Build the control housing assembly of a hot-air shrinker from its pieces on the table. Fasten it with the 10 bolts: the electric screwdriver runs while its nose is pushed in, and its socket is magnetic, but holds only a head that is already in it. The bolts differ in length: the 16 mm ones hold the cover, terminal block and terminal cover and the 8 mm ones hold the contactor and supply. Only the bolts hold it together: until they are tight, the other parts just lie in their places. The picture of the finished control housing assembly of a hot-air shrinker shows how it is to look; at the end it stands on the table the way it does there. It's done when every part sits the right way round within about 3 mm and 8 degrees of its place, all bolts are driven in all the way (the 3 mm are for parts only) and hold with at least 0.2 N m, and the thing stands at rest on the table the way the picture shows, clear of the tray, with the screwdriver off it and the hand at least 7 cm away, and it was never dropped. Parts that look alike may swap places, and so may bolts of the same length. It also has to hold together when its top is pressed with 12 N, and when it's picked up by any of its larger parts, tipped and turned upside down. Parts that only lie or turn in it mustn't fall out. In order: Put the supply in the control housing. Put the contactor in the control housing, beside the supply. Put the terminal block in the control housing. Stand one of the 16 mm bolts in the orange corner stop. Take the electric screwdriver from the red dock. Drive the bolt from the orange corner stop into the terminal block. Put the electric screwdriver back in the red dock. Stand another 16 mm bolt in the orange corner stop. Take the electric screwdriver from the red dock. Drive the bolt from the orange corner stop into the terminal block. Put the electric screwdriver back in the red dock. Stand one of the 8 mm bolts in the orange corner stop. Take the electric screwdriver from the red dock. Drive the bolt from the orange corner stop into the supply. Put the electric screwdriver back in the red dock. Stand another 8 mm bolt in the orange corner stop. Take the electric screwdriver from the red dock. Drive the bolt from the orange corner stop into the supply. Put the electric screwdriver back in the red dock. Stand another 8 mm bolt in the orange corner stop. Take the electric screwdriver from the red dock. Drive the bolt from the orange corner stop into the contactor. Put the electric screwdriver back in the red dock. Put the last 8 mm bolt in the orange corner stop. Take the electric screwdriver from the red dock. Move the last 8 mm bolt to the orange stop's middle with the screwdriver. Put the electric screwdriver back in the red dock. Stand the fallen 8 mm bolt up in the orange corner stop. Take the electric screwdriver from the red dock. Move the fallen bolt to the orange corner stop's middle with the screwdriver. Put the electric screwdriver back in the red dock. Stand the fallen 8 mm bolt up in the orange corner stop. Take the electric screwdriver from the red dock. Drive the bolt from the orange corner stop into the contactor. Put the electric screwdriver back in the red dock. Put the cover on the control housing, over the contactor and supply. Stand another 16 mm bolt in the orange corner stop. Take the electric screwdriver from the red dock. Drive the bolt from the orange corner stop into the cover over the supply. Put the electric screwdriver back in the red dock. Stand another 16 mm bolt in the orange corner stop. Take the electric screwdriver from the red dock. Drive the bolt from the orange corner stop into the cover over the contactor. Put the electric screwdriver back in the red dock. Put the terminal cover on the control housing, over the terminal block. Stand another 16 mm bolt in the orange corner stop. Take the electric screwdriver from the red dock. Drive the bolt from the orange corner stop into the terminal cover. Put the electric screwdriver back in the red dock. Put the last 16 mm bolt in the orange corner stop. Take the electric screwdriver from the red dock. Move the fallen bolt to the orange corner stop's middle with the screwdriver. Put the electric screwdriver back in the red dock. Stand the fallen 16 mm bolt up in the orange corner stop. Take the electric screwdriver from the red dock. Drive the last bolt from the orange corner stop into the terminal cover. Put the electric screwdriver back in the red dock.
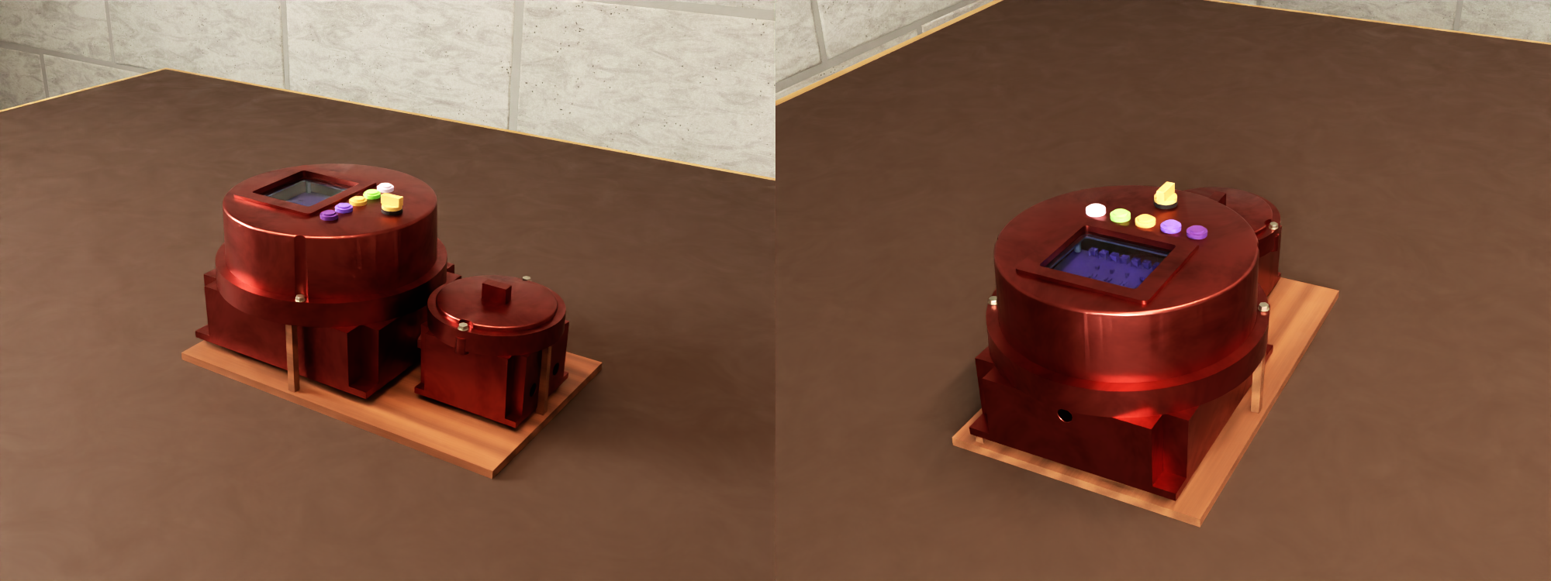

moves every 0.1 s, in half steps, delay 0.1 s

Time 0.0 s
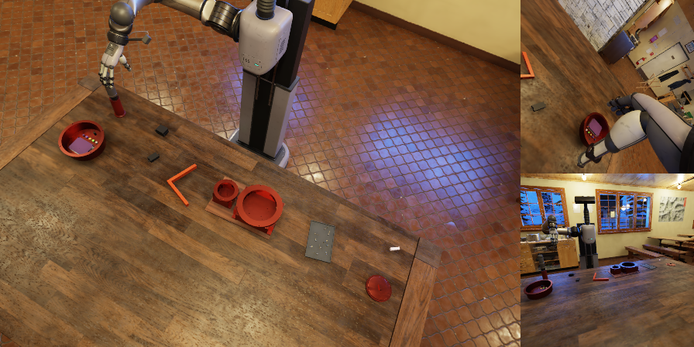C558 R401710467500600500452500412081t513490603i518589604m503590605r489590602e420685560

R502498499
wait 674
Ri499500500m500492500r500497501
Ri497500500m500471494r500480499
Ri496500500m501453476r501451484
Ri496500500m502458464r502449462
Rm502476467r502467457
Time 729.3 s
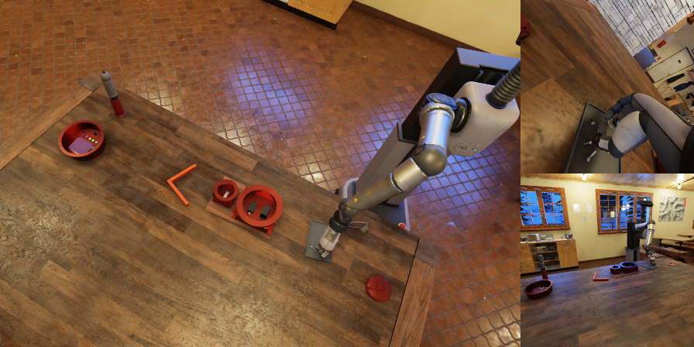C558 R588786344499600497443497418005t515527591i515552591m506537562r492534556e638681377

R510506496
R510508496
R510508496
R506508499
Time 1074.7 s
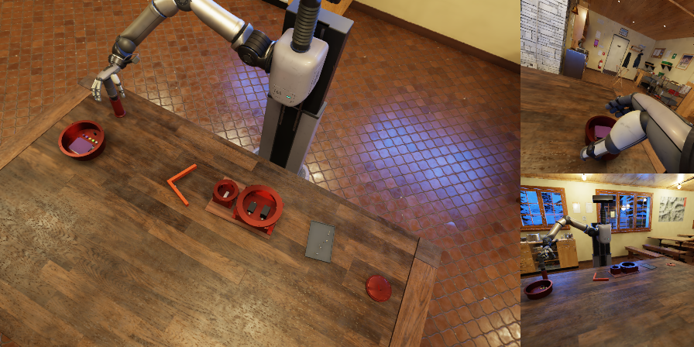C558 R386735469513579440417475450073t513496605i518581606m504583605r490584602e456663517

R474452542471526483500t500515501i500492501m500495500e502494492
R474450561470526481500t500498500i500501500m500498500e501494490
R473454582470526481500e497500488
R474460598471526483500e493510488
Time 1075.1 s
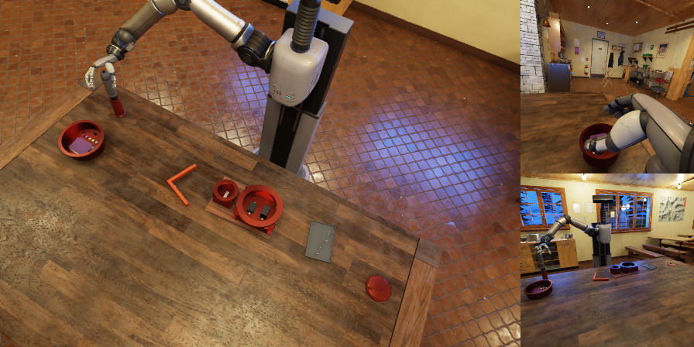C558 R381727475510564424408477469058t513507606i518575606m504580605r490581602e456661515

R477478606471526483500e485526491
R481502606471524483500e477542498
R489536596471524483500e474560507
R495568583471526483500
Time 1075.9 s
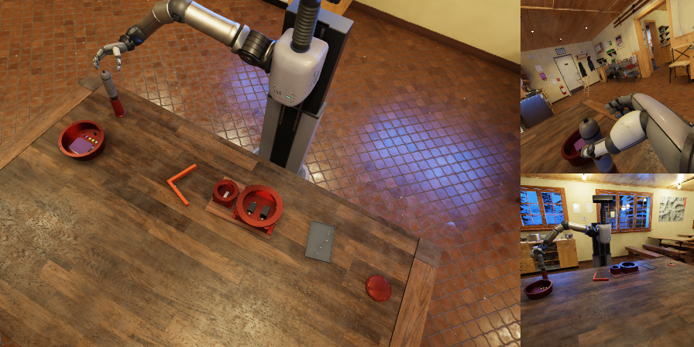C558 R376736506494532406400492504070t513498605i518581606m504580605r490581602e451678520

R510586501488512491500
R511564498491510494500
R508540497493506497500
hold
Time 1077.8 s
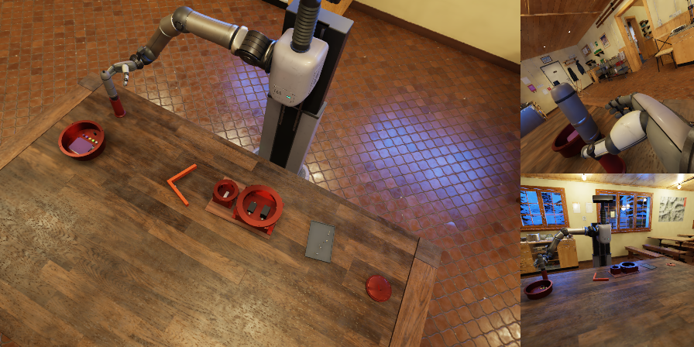C558 R377755507486522403401500514070t513498605i518581606m504580605r490581602e452692527

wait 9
R501498490
R501500478
R499500461499500498500e495494489
R497500446
R495500439
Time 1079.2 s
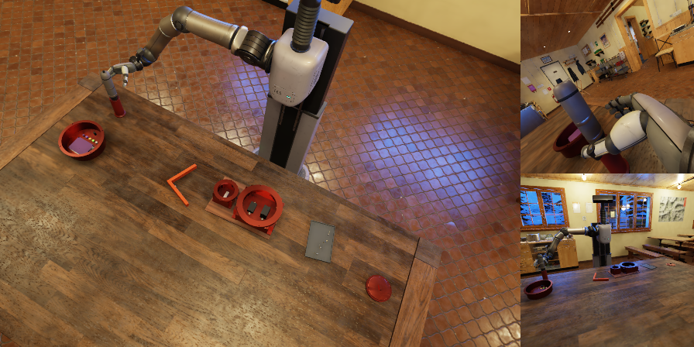C558 R377755503486522403401500514070t513498605i518581606m504580605r490581602e451691526

R494500440
R497498446
R496498448
R497498453500500500500
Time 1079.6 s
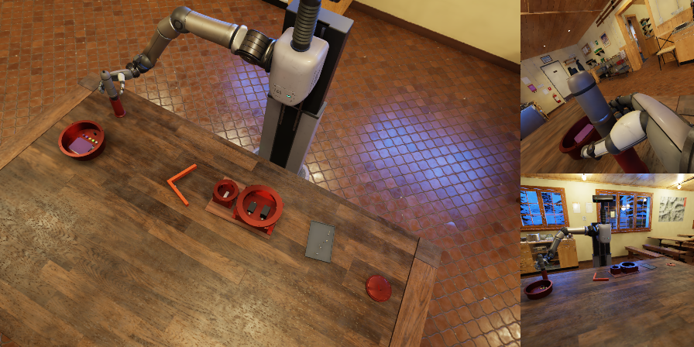C558 R375755493486522403401501514070t513498605i518581606m504580605r490581602e451690525

R495498458
R498498471
R499496484
hold
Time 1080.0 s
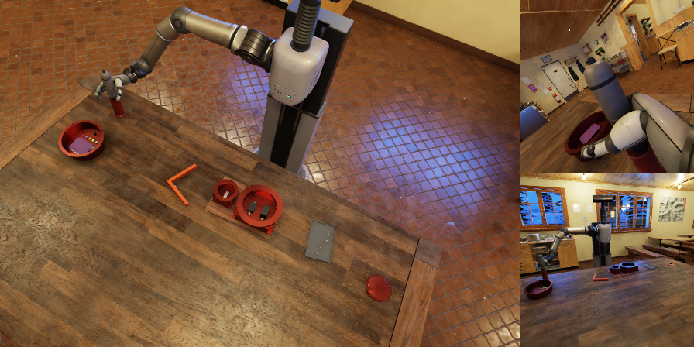C558 R374755486486521403401501514070t513498605i518581606m504580605r490581602e451691524

Rm500499500r500499500
Rt500508500i500492500m500491500r500491500
Rt500510500i500489500m500488500r500488500
Rt500510500i500489500r500489500
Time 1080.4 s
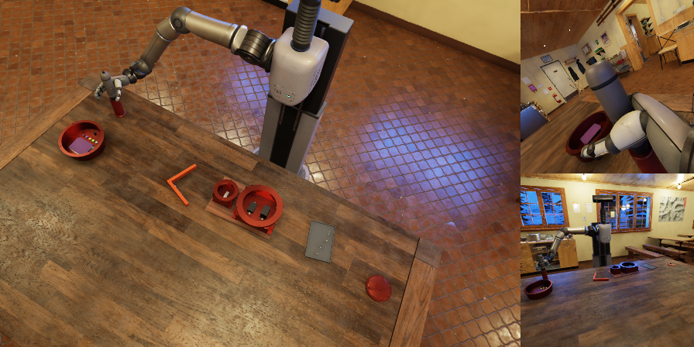C558 R374755485486521403401501514067t513499605i518579606m504578605r490579602e451691524

Rt500503500i500496500r500495500
Rt500502500i500497500r500498500
Rt500502500
hold
Rt500499500m500499500
Rt500506499i500496499m500497499
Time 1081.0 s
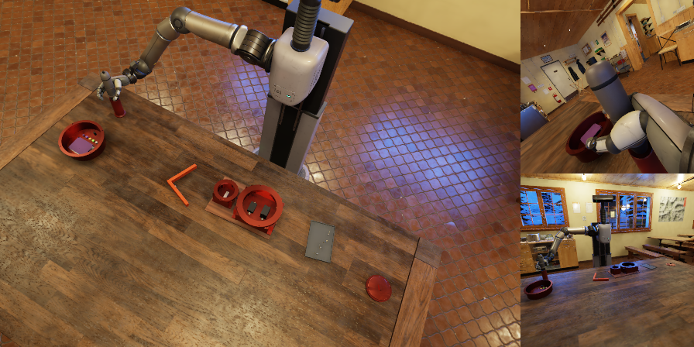C558 R374755485486521403401501514046t513509605i518568606m504568605r490569602e451691524

Rt500512498i500492499m500495499r500497500
Rt501521496i500487498m500492499r500495500
Rt502530491i499481496m500488498
Rt502522493i500487497m500491498
Rt499487503i500509502m500503501
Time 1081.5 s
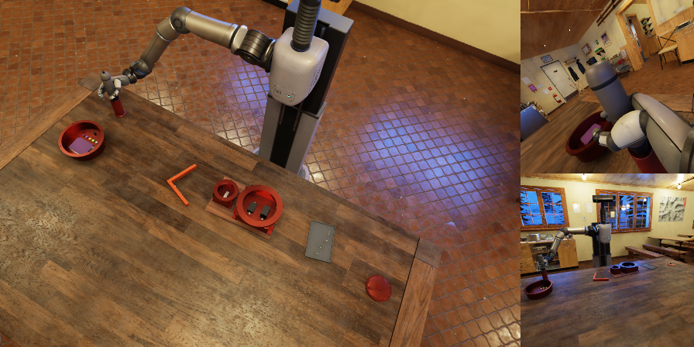C558 R374755485486521403401501514016t514529601i517554603m504560604r490565602e451691524

hold
hold
hold
hold
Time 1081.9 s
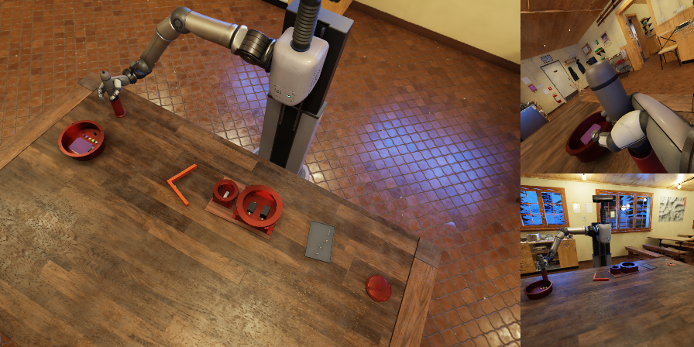C558 R374755485486521403401501514031t513519604i517562605m504562605r490564602e451691524

hold
Rt500502500i500499500r500499500
Rt500504500i500498500r500496500
Rt501513498i500493499m500497500
Rt502522494i500488497m500494498
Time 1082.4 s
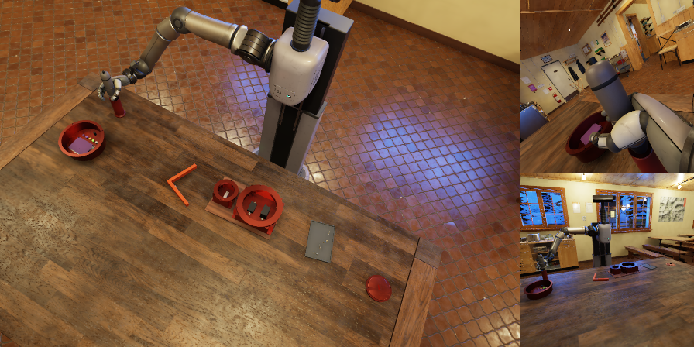C558 R374755485486521403401501514031t513519604i517562605m504563605r490562602e451691524

Rt502524492i500486496m500492498r500497500
Ri500489497m500493498r500497500
Rt501508498m500495500r500495500
Rt500505499i500495499m500495500r500494500
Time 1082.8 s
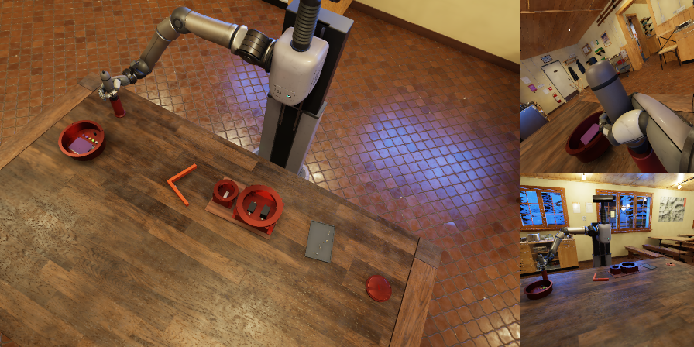C558 R374755485486521403401501514000t514541598i517549602m504554603r490558602e451691524

Rt501509496i499492497m500495499
Rt502511494i499491497
Rt502513493i499487496m500494499r500495500
hold
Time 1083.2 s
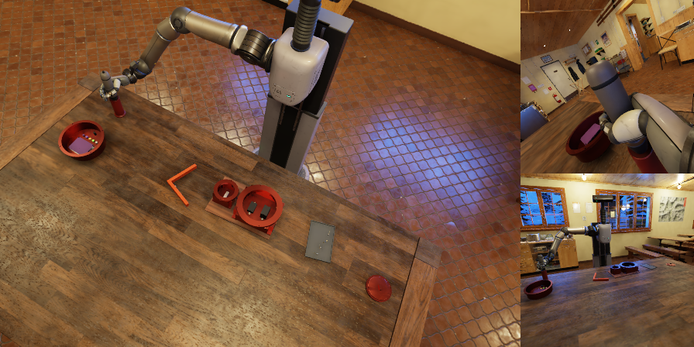C558 R374755485486521403401501514000t514543598i517549603m504549602r490553602e451691524

Rt502512494i500485494m500496499r500496500
Rt503514493i500485494m500496499r500496500
Ri500485494
Ri501484493
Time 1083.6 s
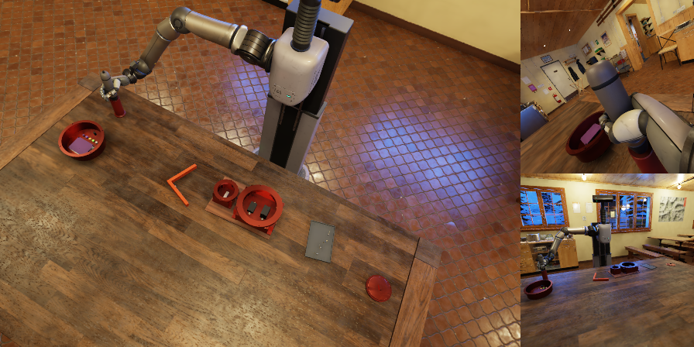C558 R374755485486521403401501514000t513543598i515548604m503545602r490547602e451691524

Rt504515492i503483493m500497499
Rr500499500
Rm501497499
Rt503516491i503483492
Rm501497498r500499500
hold
R503490498t502511495i500487495m500498499
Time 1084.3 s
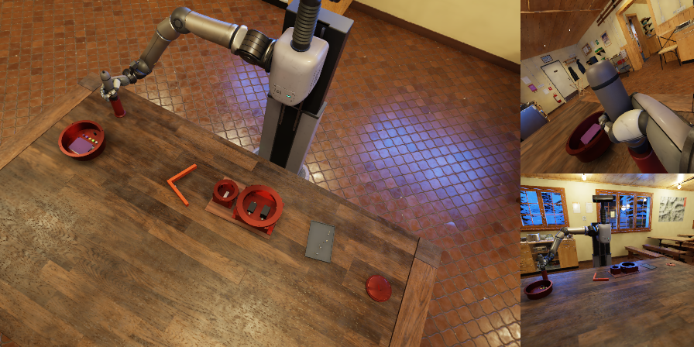C558 R374755485486521403401501514000t513543599i517547604m504545603r490545602e451691524

R503480498t501508497i499489496m500499500r500497498
R502458499t501506498i499490496m499500500r500497499
R502436499t501505498i499491496r500498499
R502420499i500491497m500501500r500501501
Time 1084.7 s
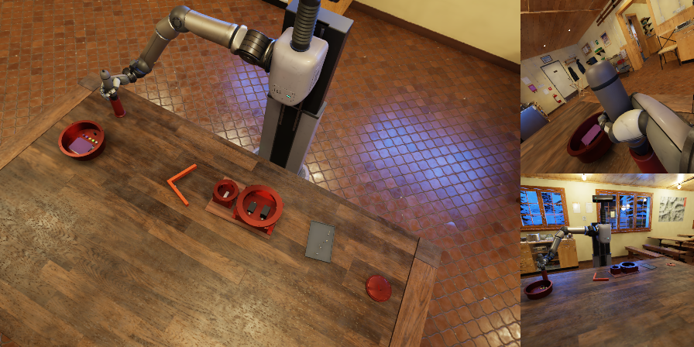C558 R374752485486521403401501514000t513542600i517547604m504545603r490543601e450688523

R502416499t502505498i500492497e503430456
R502416499t502505499
R503420498500500500500t502504499
R503430498
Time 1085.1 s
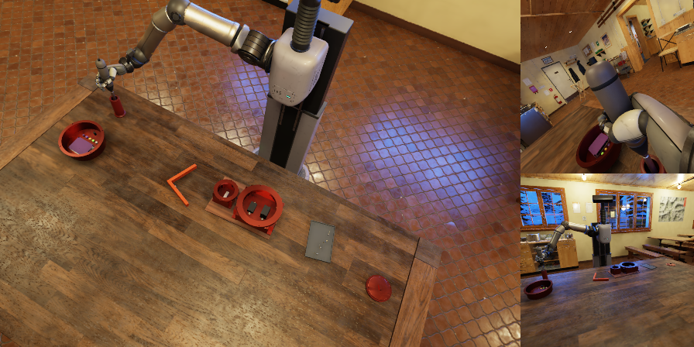C558 R374739485486521403401501514000t513541600i518547604m504546603r490545602e450675516

R504446500i499493497e509466476
R503466501
hold
Rr500501500
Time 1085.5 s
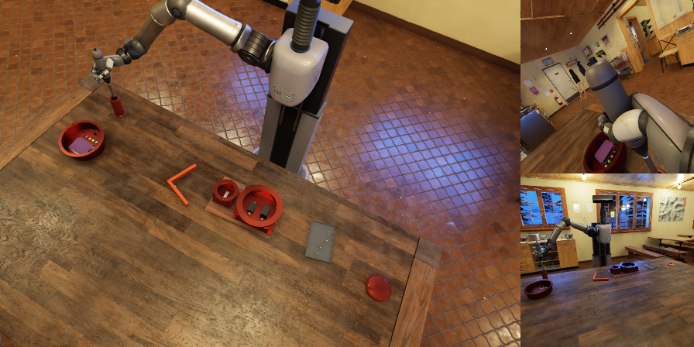C558 R374729485486521403401501515000t513541600i518547604m504546603r490545602e452668511

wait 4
Ri500493498m500500501r500498499
hold
hold
hold
Rt502505498r500501500
hold
Ri499492497r500501501
Ri499493497r500499500
hold
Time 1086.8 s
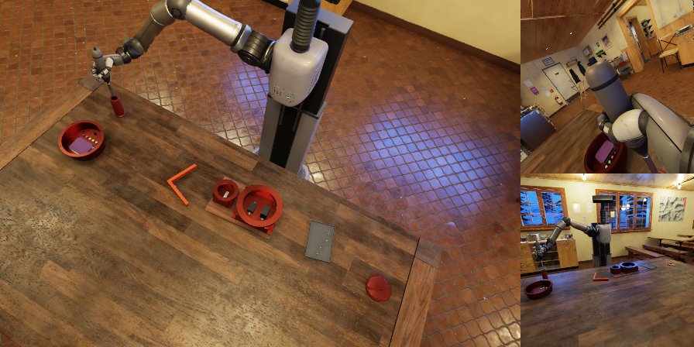C558 R374728485486521403401501514000t514541600i518547605m504546604r490545602e452667511

hold
Rt503505498
Ri499492497
hold
Rr500501500
Rt502506498
Rt502505499i500493498r500499500
Rr500499500
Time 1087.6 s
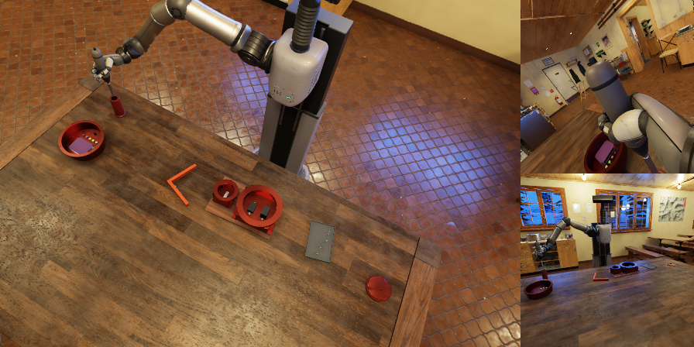C558 R374728485486521403401501514000t514540601i518548605m504546604r490544602e452667511

hold
Rt503506498i499492497
hold
hold
Rt503507497r500501501
hold
hold
Rr500499500
hold
hold
Rr500501500
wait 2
Rr500499500
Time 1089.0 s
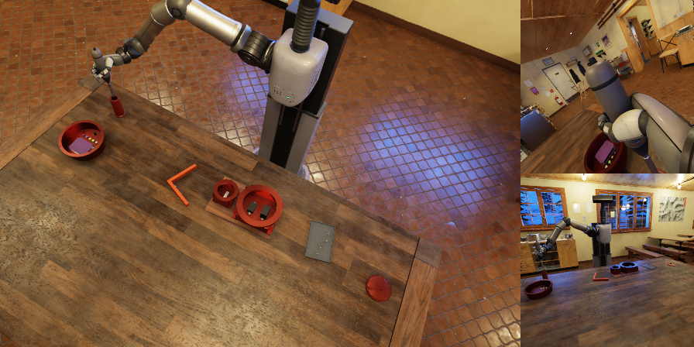C558 R374728485486521403401501514000t514541601i517548605m504546604r489545603e452667511

Rt502505498i500493497r500497499
hold
Rt503506497i500492497r500500499
Rr500502501
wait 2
Rt502505498r500497499
hold
Rt502506498r500499500
Rr500502501
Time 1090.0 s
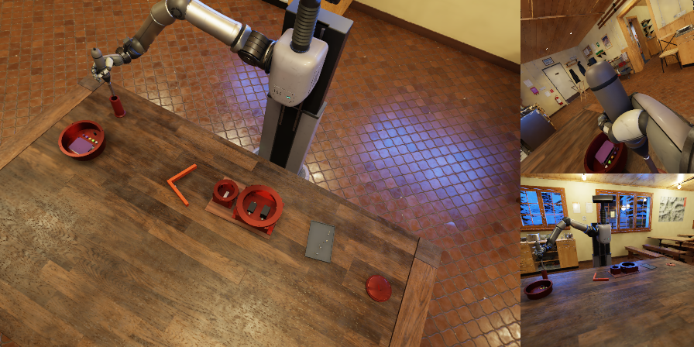C558 R374728485486521403401501514000t514541600i517547604m504546604r489544602e452667511

Rr500503501
hold
Rr500500499
Rt503506498r500496498
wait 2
Rt503507497r500501501
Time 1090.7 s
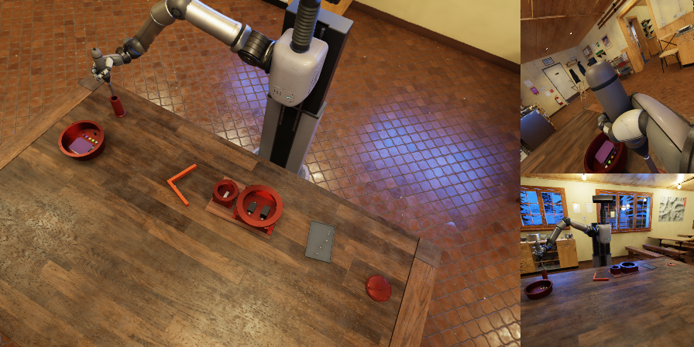C558 R374728485486521403401501514000t514540601i517547604m504546604r489543602e452667511

Rr500502501
Ri499492497r500502501
hold
hold
hold
Rt502507497
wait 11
Rr500501501
R504494500
R504484500
R504470500
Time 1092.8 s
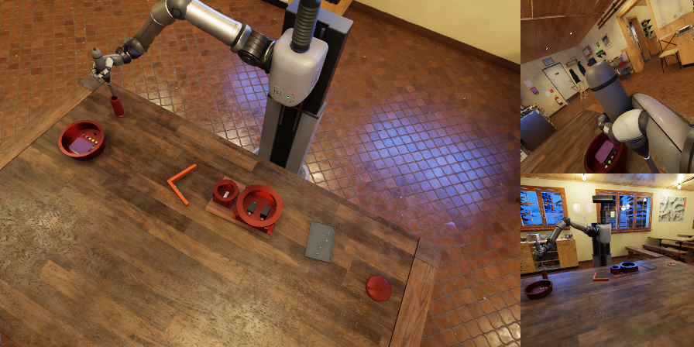C558 R374728485486521403401501514000t514541600i517548604m504546604r489546604e452667511

R503458498503500501500
R503456498
R502468499
hold
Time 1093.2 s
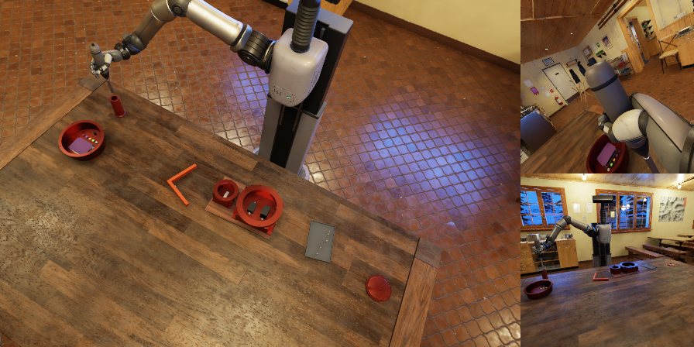C558 R374723485486521403401501514000t514541600i517548604m504546604r489547604e454663509

hold
hold
hold
hold
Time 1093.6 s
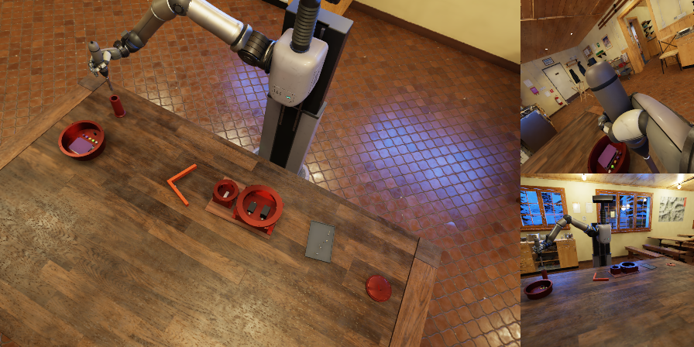C558 R374721485486521403401501514000t514541600i517548604m504546604r489546604e454662509

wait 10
Ri500491497
hold
hold
hold
hold
R503496493
R506496480503496501500
R511498458506490501500
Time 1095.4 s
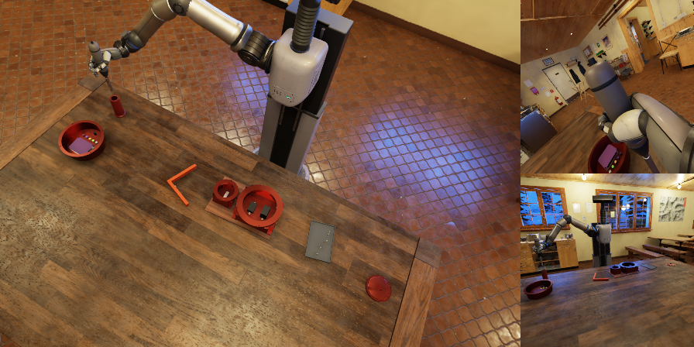C558 R374721484486521403401501514000t514541600i517547605m504546604r489546604e454662509

R518498430507484503500
R524500405509478504500e500498488
R533498383510472505500e499496491
R543496365513468506500e500494493
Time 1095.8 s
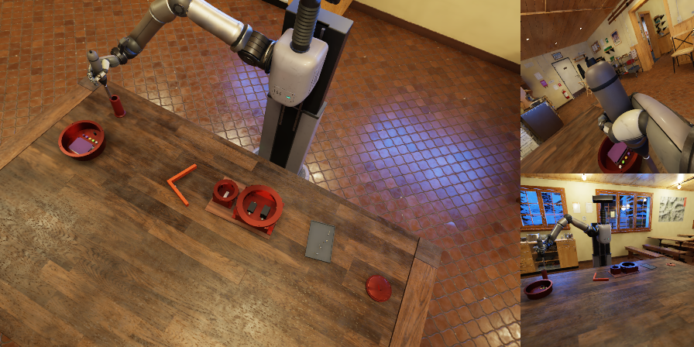C558 R377722471496525403400499504000t514541600i517547605m504546604r489546604e454662507

R554492351514466508500e502494492
R565490342515464509500e501498497
R575484340516464511500e499502503
R582480343515466512500e496508509
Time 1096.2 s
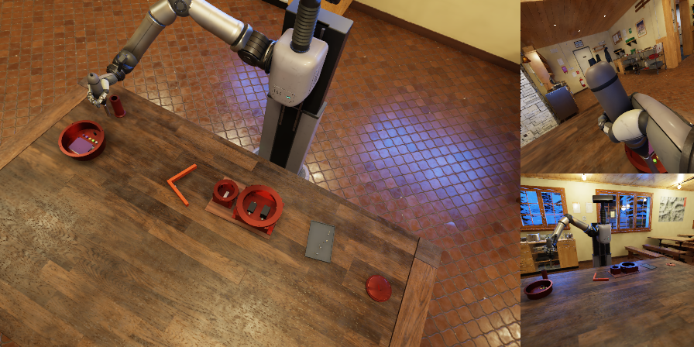C558 R386722444515533407402495482000t514541600i517547605m504546604r489546604e455661506

R585476353515470512500e491518512
R583470364513472513500e488526515
R579468378513476513500e485532509
R575466393510480513500e485534502
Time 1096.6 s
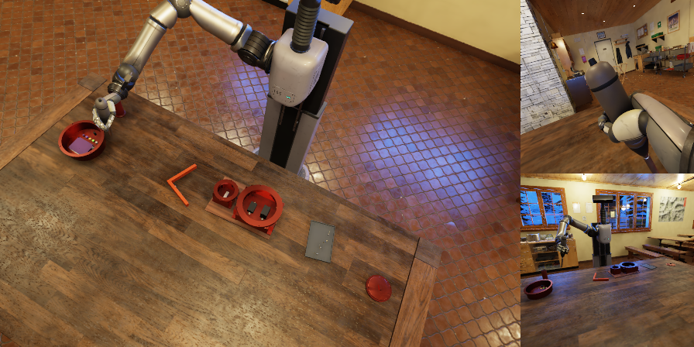C558 R400719418530542414407491464000t514541600i517547605m504546604r489546604e454663508

R573464401510482513500e486530492
R575460404510484513500e489522479
R580452398508484514500
R593442388509484515500e503482437
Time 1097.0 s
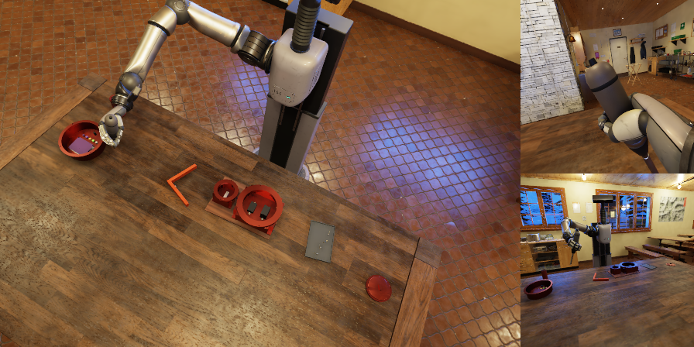C558 R413713400536550421413487453000t514541600i517547605m504546604r489546604e451669507

R604434384509482515500
R606430390508484516500
R599432406507486515500
R588436422506488513500
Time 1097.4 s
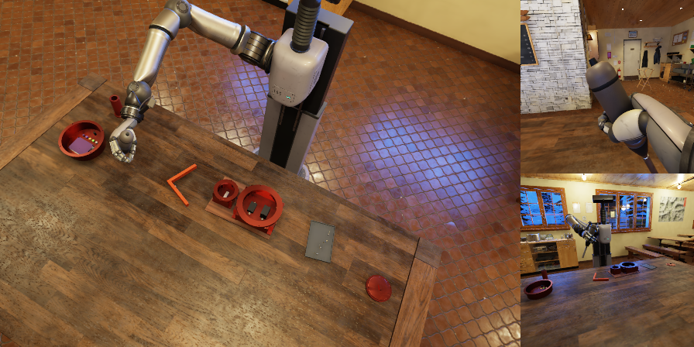C558 R430703379539557428420482443000t514541600i517547605m504546604r489546604e453663494

R577440438505490508500e547450440
R567446452505490508500
R556452461504492507500
R547458469501494506500t502506498r500498499
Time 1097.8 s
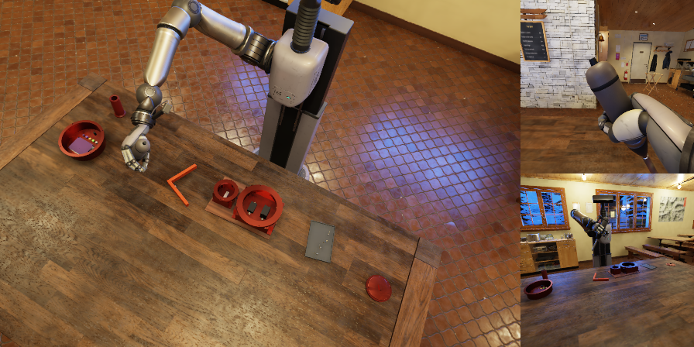C558 R443693368540562432425480437000t514541600i517547605m504546604r489546604e461654482

R536470478500496504500
R523480488r500499499
Rt502507497
Rr500501500
